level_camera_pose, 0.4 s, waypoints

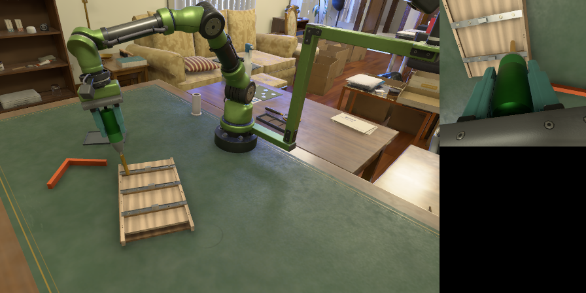R -267 371 654, 17 98 -5, -93 14 -33, 38. Camera 1331, 3 53 85, 100 -5 0
R433593413517598495407514467038

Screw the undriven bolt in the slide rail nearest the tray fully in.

R438592420501600499405500469028
